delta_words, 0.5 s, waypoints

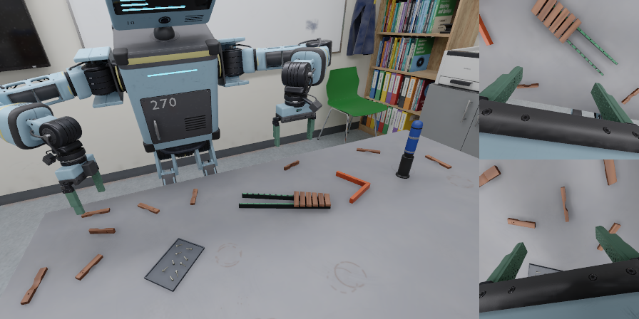R -471 437 598, 7 99 -9, -3 10 100, 110. L 156 363 767, 0 100 1, -95 0 -32, 110. Base. Camera 585, -3 49 87, 100 7 0

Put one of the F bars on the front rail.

R left 20 down 5 away 24 tipaway 5 cw 3 tipleft 4
